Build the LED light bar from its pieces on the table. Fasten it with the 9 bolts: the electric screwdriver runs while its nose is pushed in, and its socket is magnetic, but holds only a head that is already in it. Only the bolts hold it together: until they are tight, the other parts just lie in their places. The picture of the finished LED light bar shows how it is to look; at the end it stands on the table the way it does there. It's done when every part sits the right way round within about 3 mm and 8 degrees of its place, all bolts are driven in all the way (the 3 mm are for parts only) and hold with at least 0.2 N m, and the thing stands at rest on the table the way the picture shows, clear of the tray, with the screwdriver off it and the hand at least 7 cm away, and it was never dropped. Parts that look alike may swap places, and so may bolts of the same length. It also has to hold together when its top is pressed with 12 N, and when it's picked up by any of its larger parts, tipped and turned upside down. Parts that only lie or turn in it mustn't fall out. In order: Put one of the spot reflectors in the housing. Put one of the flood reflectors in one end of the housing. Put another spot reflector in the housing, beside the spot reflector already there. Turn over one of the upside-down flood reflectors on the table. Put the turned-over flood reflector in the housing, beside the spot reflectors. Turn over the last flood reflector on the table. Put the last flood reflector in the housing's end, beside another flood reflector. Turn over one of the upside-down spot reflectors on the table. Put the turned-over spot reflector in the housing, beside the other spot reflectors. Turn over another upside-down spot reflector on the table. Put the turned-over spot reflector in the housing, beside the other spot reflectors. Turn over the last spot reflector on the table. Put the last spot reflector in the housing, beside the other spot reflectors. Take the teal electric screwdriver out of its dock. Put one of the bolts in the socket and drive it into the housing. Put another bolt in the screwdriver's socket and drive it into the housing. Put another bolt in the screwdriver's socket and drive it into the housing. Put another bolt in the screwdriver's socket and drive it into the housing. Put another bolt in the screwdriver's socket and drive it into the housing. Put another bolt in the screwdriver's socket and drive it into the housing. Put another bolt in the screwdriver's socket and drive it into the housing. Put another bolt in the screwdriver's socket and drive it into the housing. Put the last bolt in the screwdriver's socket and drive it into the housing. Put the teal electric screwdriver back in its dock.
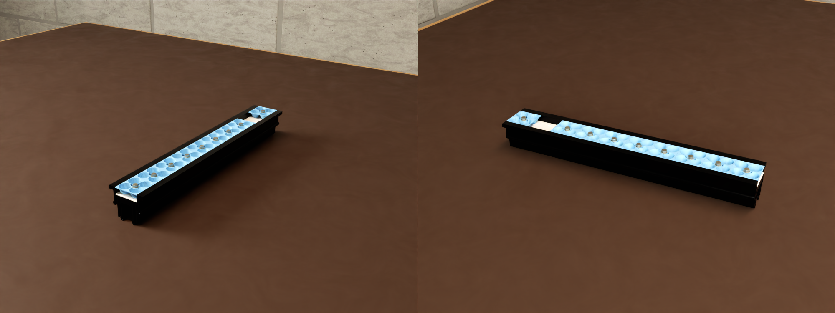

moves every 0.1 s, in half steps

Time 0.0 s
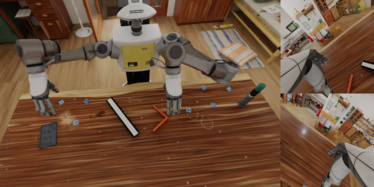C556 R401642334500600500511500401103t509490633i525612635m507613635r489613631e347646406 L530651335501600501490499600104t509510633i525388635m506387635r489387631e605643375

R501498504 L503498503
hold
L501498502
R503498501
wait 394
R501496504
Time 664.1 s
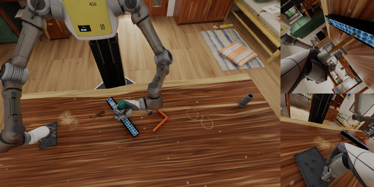C556 R362710314488599502572507569000t518540623i519562624m507547580r489543571e332641376 L464675325437504422577495437000t522437616i521460574m506461574r490465568e536670432

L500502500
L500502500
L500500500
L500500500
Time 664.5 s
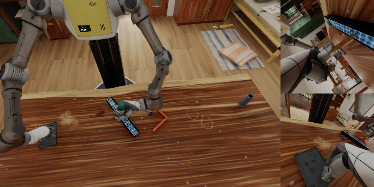C556 R362710314488599502572507569000t518540623i519562624m507547580r489543571e332641376 L464676325437504422577496437000t522437616i521460574m506461574r490465568e535670432

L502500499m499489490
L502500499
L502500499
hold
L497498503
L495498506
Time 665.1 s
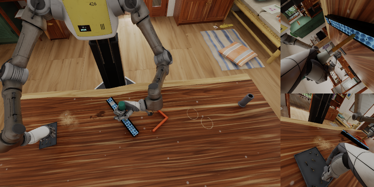C556 R362710314488599502572507569000t518540623i519562624m507547580r489543571e332641376 L464676325437505422578496437000t522437616i521460574m505461573r490465568e535670432

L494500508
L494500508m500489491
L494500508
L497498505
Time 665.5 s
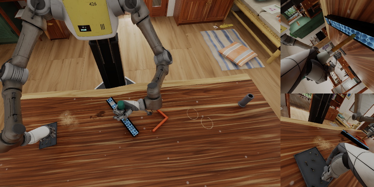C556 R362710314488599502572507569000t518540623i519562624m507547580r489543571e332641376 L463676325437505422577495437000t522437616i521460574m506461574r490465568e535670432

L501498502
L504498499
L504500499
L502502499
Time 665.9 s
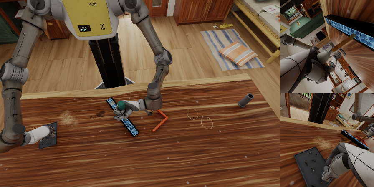C556 R362710314488599502572507569000t518540623i519562624m507547580r489543571e332641376 L463676325437505423577495437000t522437616i521460574m506461574r490465568e535670432

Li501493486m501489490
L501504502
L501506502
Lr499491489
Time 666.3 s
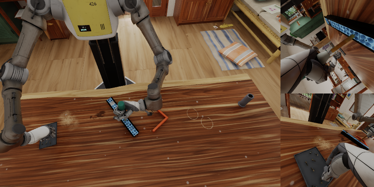C556 R362710314488599502572507569000t518540623i519562624m507547580r489543571e332641376 L463677325437506423577495437000t522437616i522460574m506461573r490465568e535670432

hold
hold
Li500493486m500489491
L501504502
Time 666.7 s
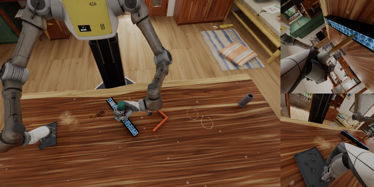C556 R362710314488599502572507569000t518540623i519562624m507547580r489543571e332641376 L463677325437506423577495437000t522437616i521460574m506461573r490465568e535670432

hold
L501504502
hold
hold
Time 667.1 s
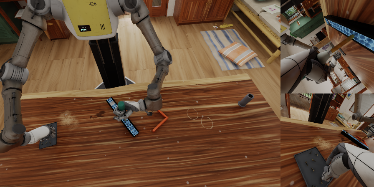C556 R362710314488599502572507569000t518540623i519562624m507547580r489543571e332641376 L463677325437506423577496437000t522437616i521460574m506461574r490465568e535670432

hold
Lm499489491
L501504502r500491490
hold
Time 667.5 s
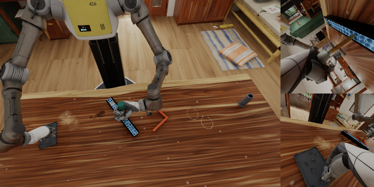C556 R362710314489599502572507569000t518540623i519562624m507547580r489543571e332641376 L463678325437506422577496437000t522437616i521460574m505461574r490465568e535670432

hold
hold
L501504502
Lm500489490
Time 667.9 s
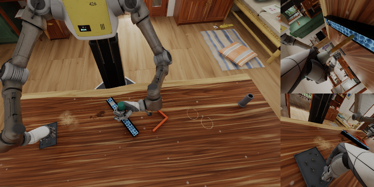C556 R362710314488599502572507569000t518540623i519562624m507547580r489543571e332641376 L463678325437506422577496437000t522437616i521460574m505461574r490465568e535670432

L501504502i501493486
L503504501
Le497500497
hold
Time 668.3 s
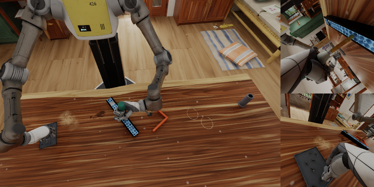C556 R362710314489599502572507569000t518540623i519562624m507547580r489543571e332641376 L463678325437506422577496437000t522437616i522460574m506461573r490465568e535670432

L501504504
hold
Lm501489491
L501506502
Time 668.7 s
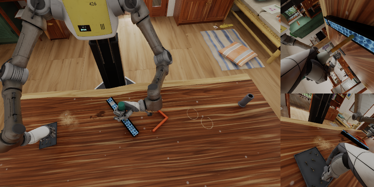C556 R362710314489599502572507569000t518540623i519562624m507547580r489543571e333641376 L463678325437506422577496437000t522437616i522460574m506461574r490465568e535670432

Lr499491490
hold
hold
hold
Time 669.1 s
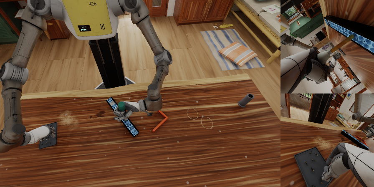C556 R362710314488599502572507569000t518540623i519562624m507547580r489543571e333641376 L463678325437506423577496437000t522437616i522460574m506461574r490465568e535670432

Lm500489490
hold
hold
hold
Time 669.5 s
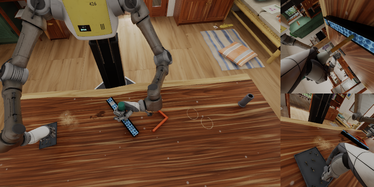C556 R362710314489599502572507569000t518540623i519562624m507547580r489543571e333641376 L463678325437506422577496437000t522437616i522460574m506461573r490465568e535670432

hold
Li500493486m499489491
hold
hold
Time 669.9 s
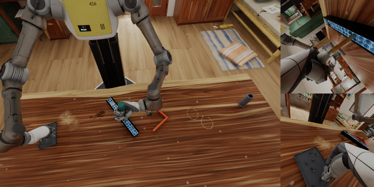C556 R362710314488599502572507569000t518540623i519562624m507547580r489543571e332641376 L463678325437506422578496437000t522437616i521460574m506461574r490465568e535670432

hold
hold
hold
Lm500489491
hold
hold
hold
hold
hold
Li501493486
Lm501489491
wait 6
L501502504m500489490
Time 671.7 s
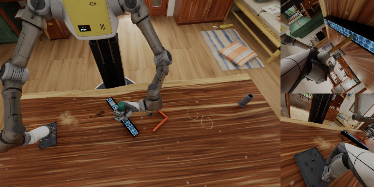C556 R362710314488599502572507569000t518540623i519562624m507547580r489543571e333641376 L463678325437506422577496437000t522437616i522460574m506461574r490465568e535670432

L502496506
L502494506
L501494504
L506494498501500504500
